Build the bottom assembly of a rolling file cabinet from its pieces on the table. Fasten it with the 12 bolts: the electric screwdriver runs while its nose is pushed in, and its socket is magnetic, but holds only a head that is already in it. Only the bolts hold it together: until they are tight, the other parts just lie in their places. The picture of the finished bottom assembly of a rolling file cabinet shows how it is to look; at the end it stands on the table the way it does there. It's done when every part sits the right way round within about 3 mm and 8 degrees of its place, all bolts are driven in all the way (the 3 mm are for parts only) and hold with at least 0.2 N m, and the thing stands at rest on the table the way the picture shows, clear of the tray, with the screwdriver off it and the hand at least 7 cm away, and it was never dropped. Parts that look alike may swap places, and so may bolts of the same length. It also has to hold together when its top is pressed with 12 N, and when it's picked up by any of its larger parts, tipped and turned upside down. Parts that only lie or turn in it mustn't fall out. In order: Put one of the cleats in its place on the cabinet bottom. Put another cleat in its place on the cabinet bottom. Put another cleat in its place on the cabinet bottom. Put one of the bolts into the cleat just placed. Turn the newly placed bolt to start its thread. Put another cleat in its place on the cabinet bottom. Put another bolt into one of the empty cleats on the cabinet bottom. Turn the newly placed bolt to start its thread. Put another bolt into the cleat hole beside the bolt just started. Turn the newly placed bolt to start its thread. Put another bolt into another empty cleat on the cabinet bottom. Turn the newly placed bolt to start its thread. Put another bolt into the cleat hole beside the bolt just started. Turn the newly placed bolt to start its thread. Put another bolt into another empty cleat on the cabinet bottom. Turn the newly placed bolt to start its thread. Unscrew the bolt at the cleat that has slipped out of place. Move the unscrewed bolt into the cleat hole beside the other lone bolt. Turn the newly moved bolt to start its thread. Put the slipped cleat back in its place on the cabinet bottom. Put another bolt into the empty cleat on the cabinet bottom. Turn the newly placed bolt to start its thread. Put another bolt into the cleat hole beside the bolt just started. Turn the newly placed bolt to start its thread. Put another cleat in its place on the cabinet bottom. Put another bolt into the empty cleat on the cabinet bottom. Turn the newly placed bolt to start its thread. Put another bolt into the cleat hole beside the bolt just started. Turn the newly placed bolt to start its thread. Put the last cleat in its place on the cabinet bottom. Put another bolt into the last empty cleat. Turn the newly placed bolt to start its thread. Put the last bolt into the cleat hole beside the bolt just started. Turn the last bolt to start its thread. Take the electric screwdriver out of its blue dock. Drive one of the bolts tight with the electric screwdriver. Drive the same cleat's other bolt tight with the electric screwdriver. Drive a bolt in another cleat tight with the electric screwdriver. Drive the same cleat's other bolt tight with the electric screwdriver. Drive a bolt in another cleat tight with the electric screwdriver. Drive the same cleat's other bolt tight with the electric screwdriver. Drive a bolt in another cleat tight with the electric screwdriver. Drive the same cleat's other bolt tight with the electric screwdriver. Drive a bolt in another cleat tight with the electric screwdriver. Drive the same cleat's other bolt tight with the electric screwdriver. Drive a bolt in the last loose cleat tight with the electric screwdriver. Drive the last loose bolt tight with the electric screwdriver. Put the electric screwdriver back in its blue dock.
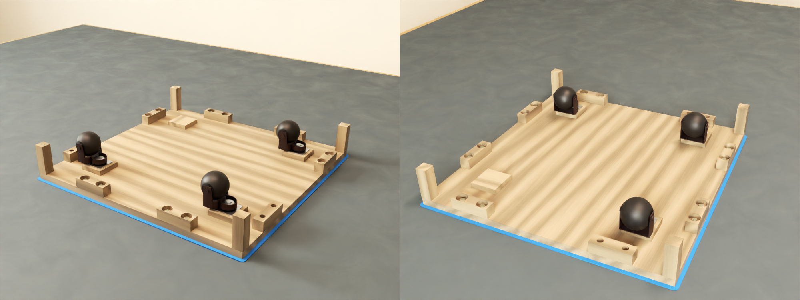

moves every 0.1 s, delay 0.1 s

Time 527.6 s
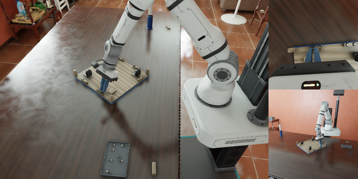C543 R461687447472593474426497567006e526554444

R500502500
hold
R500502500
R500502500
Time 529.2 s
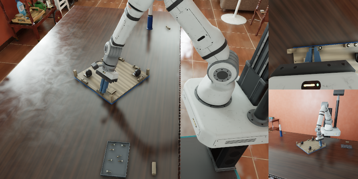C543 R461688447472593474426497567006e525555444

hold
R500500500500500500515
R500500500500500500507
hold
hold
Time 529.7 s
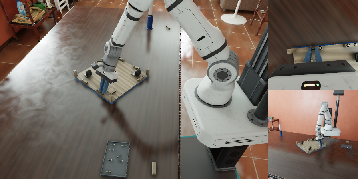C543 R461688447472593474426497567020e525555444

hold
hold
hold
hold
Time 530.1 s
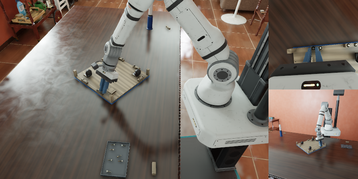C543 R461688447472593474426497567013e525555444

hold
hold
hold
hold
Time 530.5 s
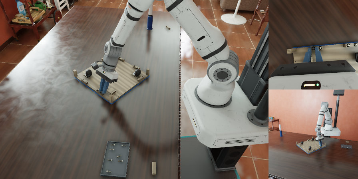C543 R461688447472593474426497567013e525555444

hold
hold
hold
hold
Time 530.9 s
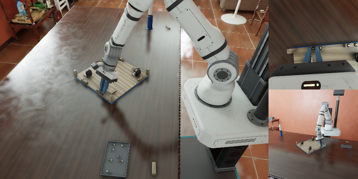C543 R461688447472593474426497567013e525555444

hold
hold
hold
hold
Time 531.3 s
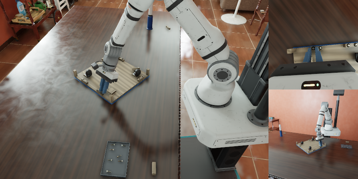C543 R461688447472593474426497567013e525555444

hold
hold
hold
hold
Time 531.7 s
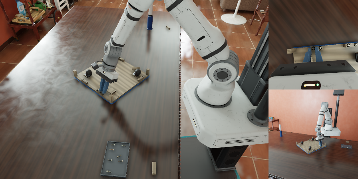C543 R461688447472593474426497567013e525555444

R500500500500500500503
R500498500
R500497500501500499500
R500496499503500497500
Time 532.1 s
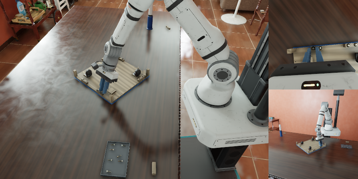C543 R461688447473593474426497567016e525555444

R500497499504500496500
R499498499505500495500
R499499500506500494500
R499499499507500492500
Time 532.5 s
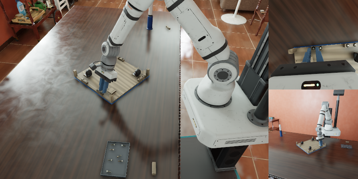C543 R461687446478595479426497567016e525554442

R499499499508500491500
R499499499508500492500
R499499500507500492500
R499499500506500493500
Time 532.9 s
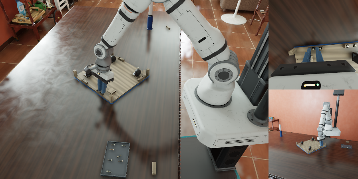C543 R460686446489599490426499567016e523555438

R499499500506500494500
R500498500505500495500
R500498500503500497500
R501499500502500498500
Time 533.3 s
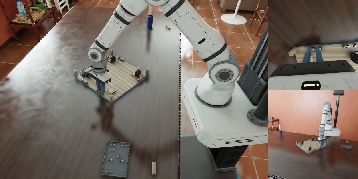C543 R460685446499600499425500567016e521557435

hold
hold
R500500500
hold
hold
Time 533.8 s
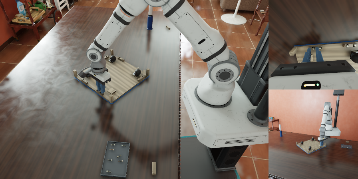C543 R460685446500600500425500567016e521557434

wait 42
R500500500500500500494
R500501501
R500502501499500500494
R500502501499500500495
hold
R500501500
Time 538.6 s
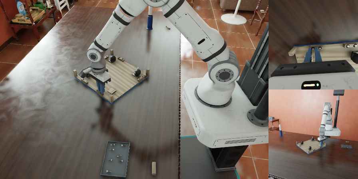C543 R460686446500600499425501567010e520557435

R500501500500500500497
R501501500500500500497
R501501500
R500501500
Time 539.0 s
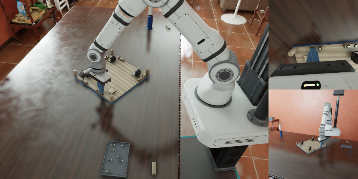C543 R460687446500600499425501567000e520557435

R499502500
hold
R500500500
hold
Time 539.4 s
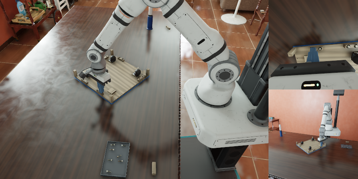C543 R460687446500600499425501567000e520558435

hold
hold
hold
hold
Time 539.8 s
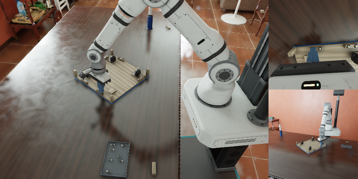C543 R460687446500600499425501567000e520558435

hold
hold
hold
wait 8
R501500500
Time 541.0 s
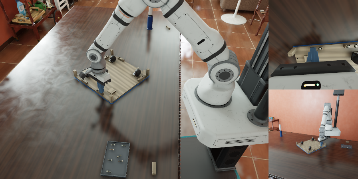C543 R460687446500600499425501567000e520558435

R501501500
R500502500
R499502499
R499503499
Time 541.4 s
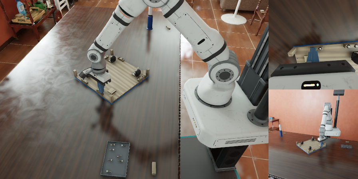C543 R460687446500600499425501567000e520558435

R499503500500498500500
R500503500500484500500
R500503500500466500500
R500503500500455500500
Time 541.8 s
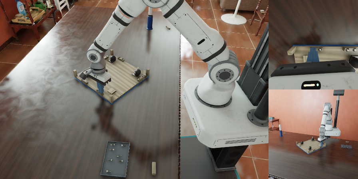C543 R460687446500600499412500547000e520558435

R500503500501453500500
R500503500501452500500
R500503500500452500500
R500503500500452500500
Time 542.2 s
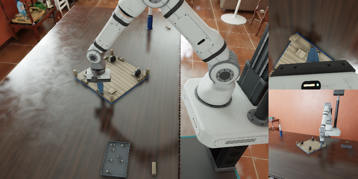C543 R459687446500600500401500488000e520558434

R500503500500452500500
R500503500500452500500
R500503500500454500500
R500503500500468500500
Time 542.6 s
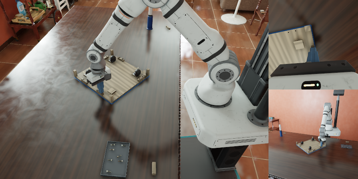C543 R459687446500600500438500421000e520558434

R501503500500486500500
R501503500500491500500
R501503500500488500500
R501503500500490500500
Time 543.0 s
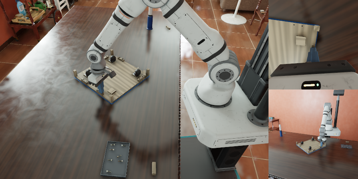C543 R459687446500600501456500410000e520558434

hold
hold
hold
hold
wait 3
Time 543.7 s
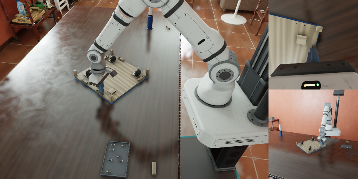C543 R459687446499600501459500409000e520558434

hold
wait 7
R501502499500501499500
R501502499500517499500
R501502500500538500500
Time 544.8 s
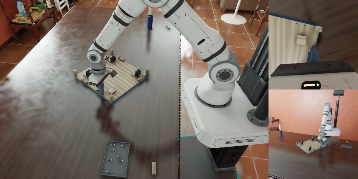C543 R459687446500600501451501413000e520558434

R501503500500550500500
R501503500500553500500
R500503500500553500500
R500503500500553500500
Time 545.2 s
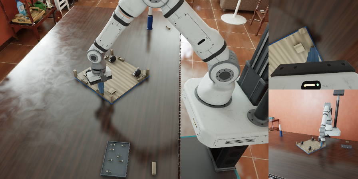C543 R460687446500600500405500470000e520558434

R500503500499553500500
R501503500499553500500
R500502500500554499500
R500502499500554499500
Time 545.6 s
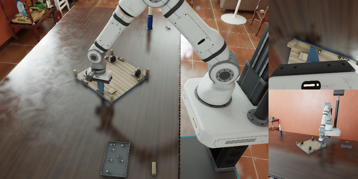C543 R460687446500600499407500536000e520558435

R500502499500553500500
R501503500500553500500
R500503500500553500500
R500503499500553500500
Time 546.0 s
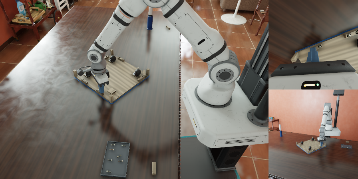C543 R460687446499600500468500595000e520558435

R500503499500553500500
R500503500499554500500
R500503500499554500500
R500503500500553500500
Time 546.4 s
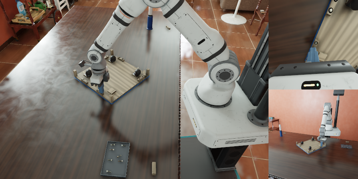C543 R460687446499600499544501590000e520558435

R500503500500553500500
R500502500500553500500
R500502500500553500500
R500503500500553500500
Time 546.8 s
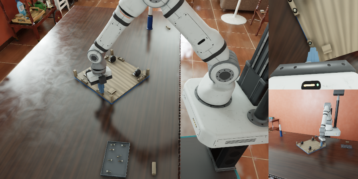C543 R460687445499600500594501534000e520558434

R500503500500553500500
R500502500500554500500
R500502500500554500500
R500503500500553500500
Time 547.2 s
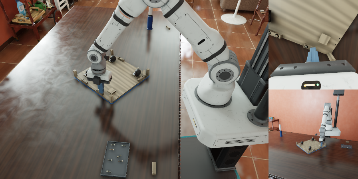C543 R460687445499600500594501466000e520558434

R500503500500553500500
R501502500500553500500
R501502500500553500500
R501503501500552500500
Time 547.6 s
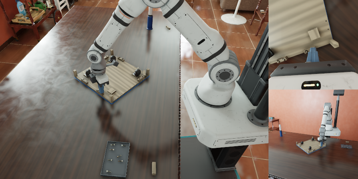C543 R459687445499600500535501406000e520558434

R501503501500536500500
R501503500500516499500
hold
hold
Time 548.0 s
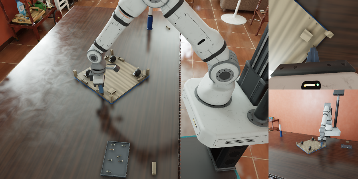C543 R459687446500600500503500400000e520558434

hold
R501502500500500500500
hold
hold
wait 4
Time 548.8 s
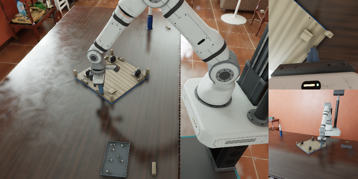C543 R459687446499600500503500400000e520558434

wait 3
R501501500
R501500500500500500514
R501499500
R500499500
hold
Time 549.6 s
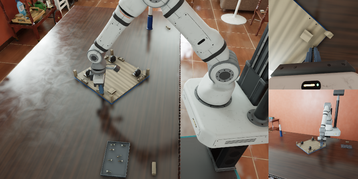C543 R460687446499600500503500400010e520557434

hold
R500501500
R500503500
R500503500
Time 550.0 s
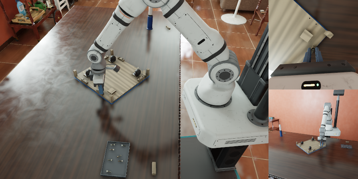C543 R460688446499600500503500400014e520558434

hold
R501500500500500500495
hold
hold
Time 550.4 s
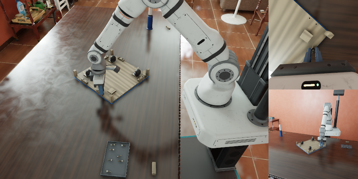C543 R460688446499600500503500400008e520558434

R500500500500500500497
hold
hold
hold
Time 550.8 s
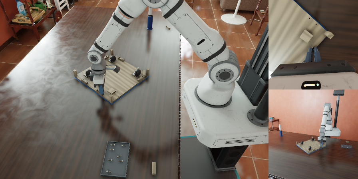C543 R460688446500600500503500400006e520558434

R500500500500500500497
hold
R500500500500500500504
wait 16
R500499500
hold
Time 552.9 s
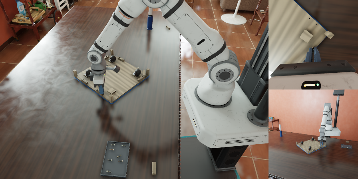C543 R460688446500600500503500400006e520558434

R500498500
hold
R500500500
hold
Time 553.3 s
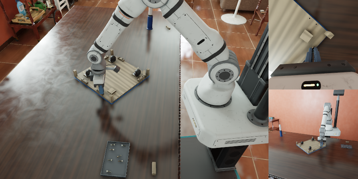C543 R460688446500600500503500400005e520558434

R500500500
hold
hold
hold
